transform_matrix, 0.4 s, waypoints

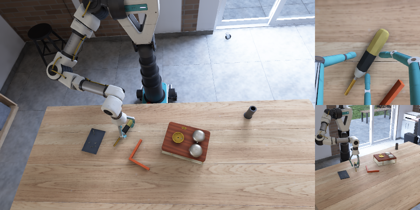R 488 -126 780, 0 0 -100, 49 87 0, 65, tips 0 -39 199, 34 20 199, -34 20 199. Base. Camera 908 167 1808, -49 -9 -86, -2 100 -9
matrix: -0.872 0.489 -0.001 0.488 0.489 0.872 -0.002 -0.126 0.000 -0.003 -1.000 0.780; gripper: 0.065; thumb: 0.000 -0.039 0.199; index: 0.034 0.020 0.199; middle: -0.034 0.020 0.199
base: 0.000 0.000 0.000

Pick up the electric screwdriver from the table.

matrix: -0.869 0.496 0.001 0.487 0.496 0.869 -0.002 -0.126 -0.002 -0.001 -1.000 0.777; gripper: 0.064; thumb: 0.000 -0.036 0.199; index: 0.031 0.018 0.199; middle: -0.032 0.018 0.199
